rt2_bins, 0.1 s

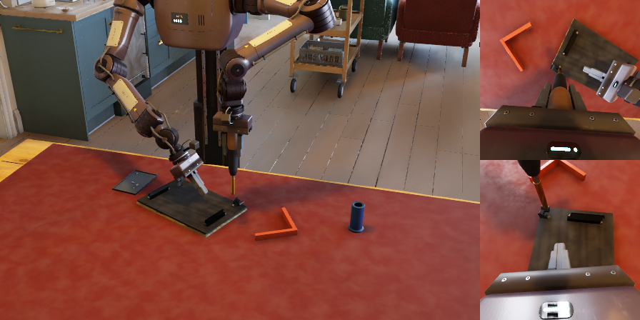R 429 144 60, 11 61 -79, 99 -17 1, 0. L 421 245 215, 1 0 -100, 1 -100 0, 34. Base. Camera 1923 746 1007, -85 -27 -46, -30 95 -1

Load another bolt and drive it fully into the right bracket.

0 124 113 130 119 132 126 236 128 128 130 128 128 128 255 128 128 128
